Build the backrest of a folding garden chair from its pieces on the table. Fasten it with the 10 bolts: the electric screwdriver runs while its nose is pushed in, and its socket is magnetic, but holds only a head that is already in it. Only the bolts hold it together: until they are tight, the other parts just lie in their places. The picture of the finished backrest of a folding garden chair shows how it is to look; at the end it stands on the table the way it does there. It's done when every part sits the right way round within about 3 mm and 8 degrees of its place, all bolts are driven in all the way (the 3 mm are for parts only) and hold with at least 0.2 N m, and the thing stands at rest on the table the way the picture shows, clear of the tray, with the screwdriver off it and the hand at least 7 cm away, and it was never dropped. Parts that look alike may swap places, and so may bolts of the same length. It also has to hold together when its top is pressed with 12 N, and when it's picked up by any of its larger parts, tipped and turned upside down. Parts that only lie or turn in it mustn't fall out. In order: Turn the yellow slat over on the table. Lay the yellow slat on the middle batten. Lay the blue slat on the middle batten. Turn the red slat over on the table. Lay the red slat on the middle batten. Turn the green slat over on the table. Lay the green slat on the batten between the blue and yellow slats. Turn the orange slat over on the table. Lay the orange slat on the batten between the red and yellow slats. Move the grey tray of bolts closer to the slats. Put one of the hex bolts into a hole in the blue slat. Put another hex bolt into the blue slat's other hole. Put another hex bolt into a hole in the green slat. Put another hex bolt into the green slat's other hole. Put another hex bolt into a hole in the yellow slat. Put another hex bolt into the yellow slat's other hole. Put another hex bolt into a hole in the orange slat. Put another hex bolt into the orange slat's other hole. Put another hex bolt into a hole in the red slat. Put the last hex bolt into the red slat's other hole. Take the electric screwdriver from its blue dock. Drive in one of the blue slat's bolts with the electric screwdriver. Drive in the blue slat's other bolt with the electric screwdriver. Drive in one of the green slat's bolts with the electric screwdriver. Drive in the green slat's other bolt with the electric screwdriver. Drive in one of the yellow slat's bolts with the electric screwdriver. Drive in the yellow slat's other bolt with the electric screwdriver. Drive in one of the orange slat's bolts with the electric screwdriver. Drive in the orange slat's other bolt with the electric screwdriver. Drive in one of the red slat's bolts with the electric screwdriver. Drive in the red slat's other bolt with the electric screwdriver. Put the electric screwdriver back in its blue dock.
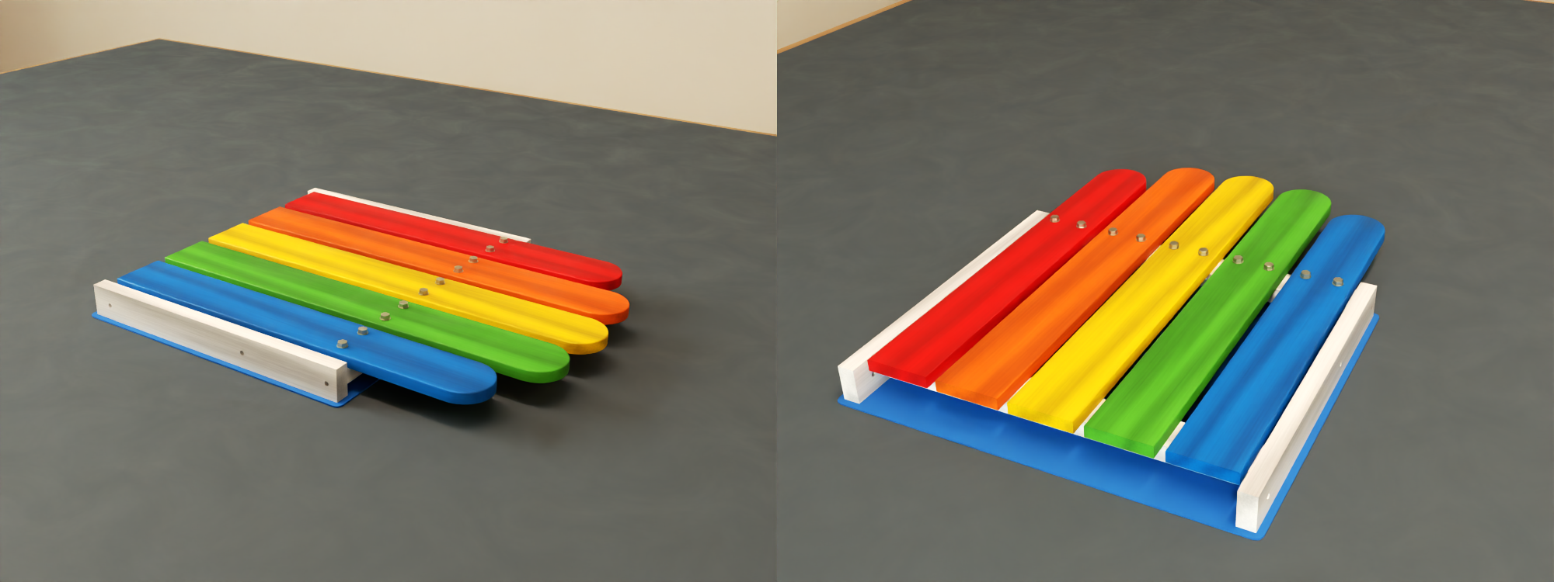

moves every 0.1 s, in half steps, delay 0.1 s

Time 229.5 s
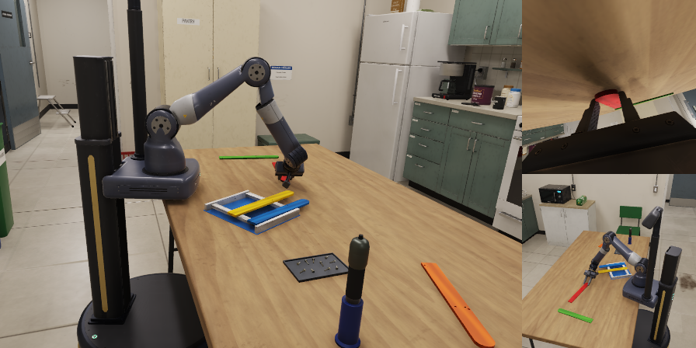C518 R530631643490562578401499489037e496521594

R498486500
R500472500498498500500
R500456500492496499500
R504436503484494498500
R506422503478490497500
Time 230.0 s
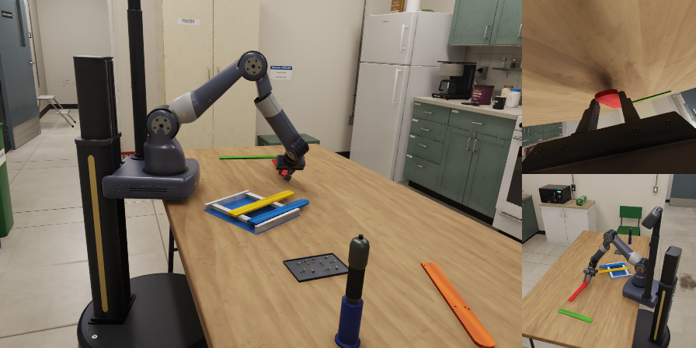C518 R531624643489565575401499487037e493516594

R508408503470488495500
R510402504465486492500
R512400502461484490500
R512402502457482489500
R514400502452480486500
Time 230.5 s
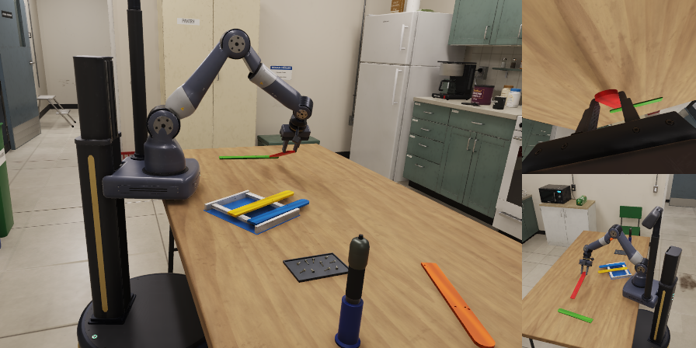C518 R534599644486586548403499474037e477499600

R516402502448478482500
R518404503445476477500
R522408503440474472500
R526416504435472465500
R526436502431470461500
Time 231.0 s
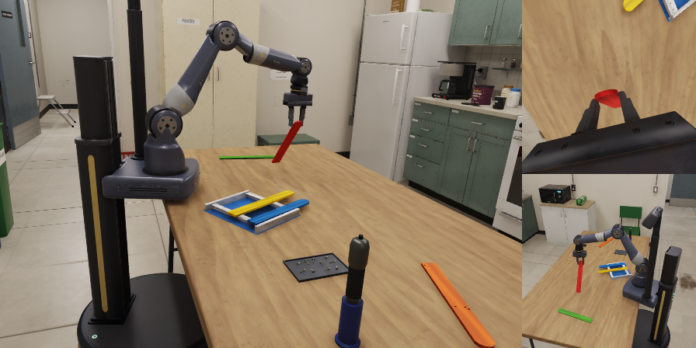C518 R540573645502600495411499454037e466493610

R526466502432472457500
R526496504438476456500
R519518511448480459500
R507528517459486467500
R492530523471492477500
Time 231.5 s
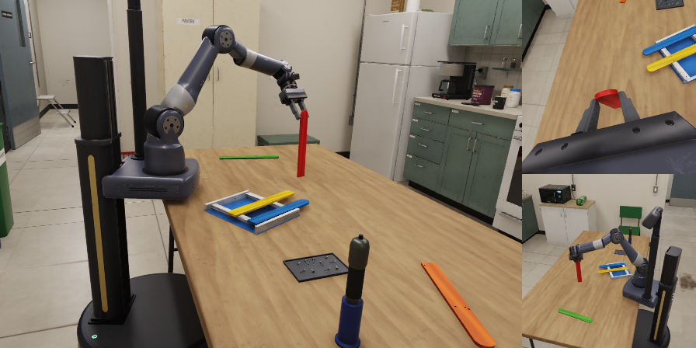C518 R546569647543574448423500436037e461495624

R477526529484498487500
R466520537
R456520546
R451522551502500502500
R447530556507500505500
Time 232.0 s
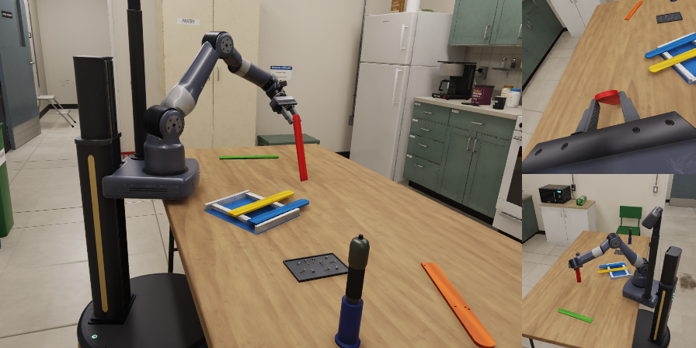C518 R538575658550564441424500435037e459500634

R442536560513500510500
R437546563518498515500
R435554567521498520500
R437562565527500524500
R439572563530502529500
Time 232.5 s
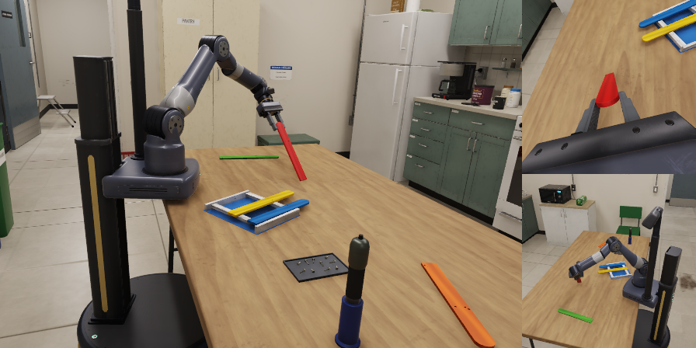C518 R522587676542577452425500434037e455503641

R447578556532500529500
R451586551532500527500
R459588544532500527500
R466590537530500527500
R475582529527500524500
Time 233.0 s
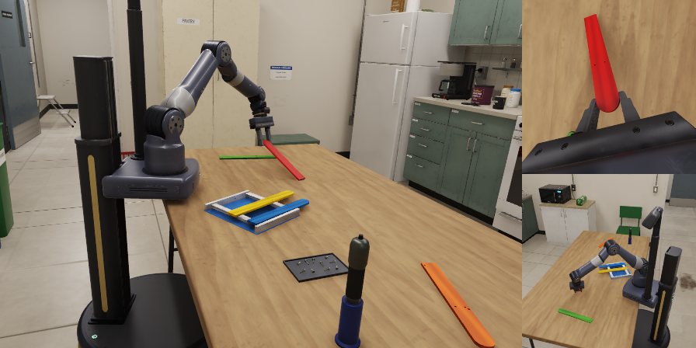C518 R509610690520595475425499434037e456508645

R481572519523500520500
R486560512520500515500
R491548507516500513500
R493538503512500512500
R496530499509500509500
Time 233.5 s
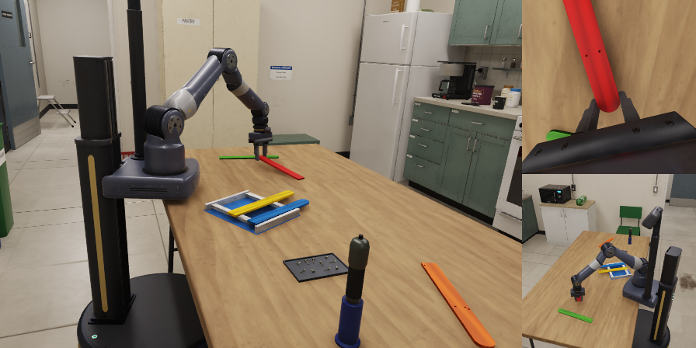C518 R505628695505600493425499434037e462514647

R496524499507500505500
R498518500507500505500
R498512500505500505500
R498506500
R498502500
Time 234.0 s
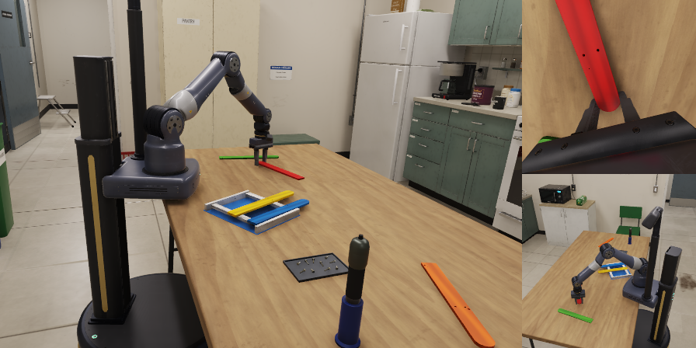C518 R504633695500600498425499434037e465517647

R500502500502500500500
hold
hold
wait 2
R498502498500500500515
hold
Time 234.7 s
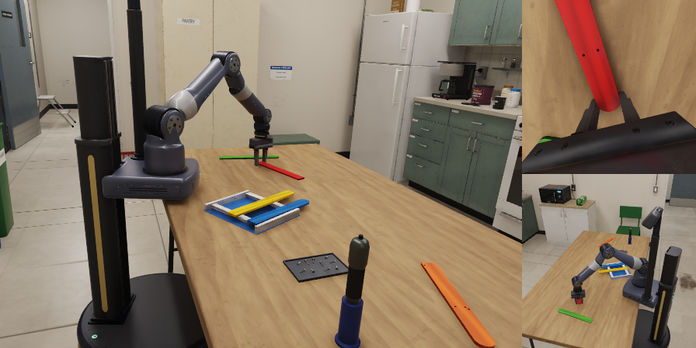C518 R504633695500600499425499434037e465517647

hold
hold
R502500500
R502496500
R500488498
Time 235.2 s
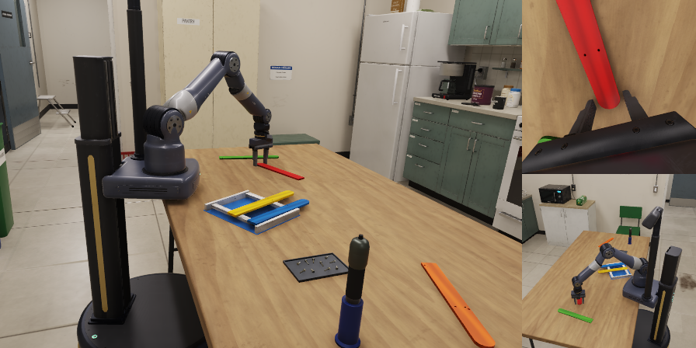C518 R504633695500600499425499434052e465517647

R503476492
R510468485500500500505
R523466471
R535472455500500500503
R552480437
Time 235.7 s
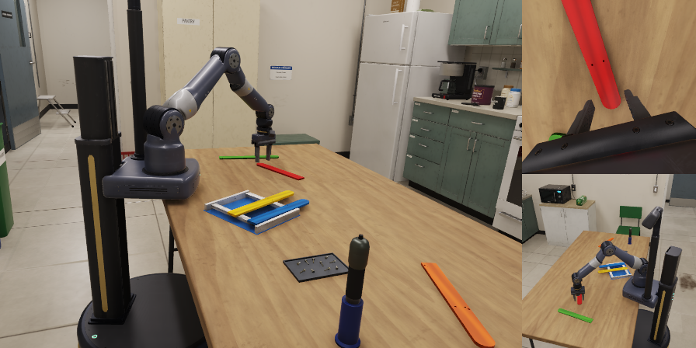C518 R508627691500600499425499434057e465514644

R562490427
R561494431
R552496441
R535498457
R520498473
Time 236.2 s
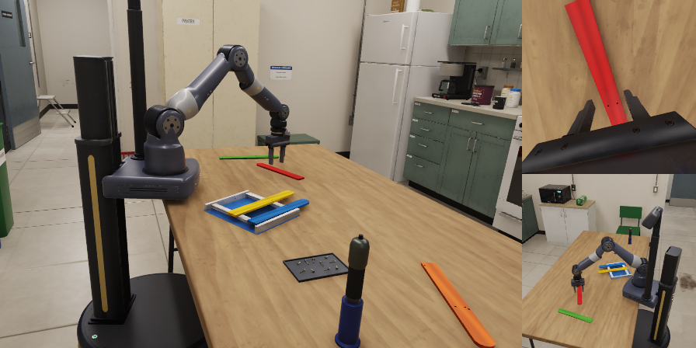C518 R523625674499600499425499434056e473511634

R510498487500500500505
hold
hold
R498498500500500500497
hold
R498498498
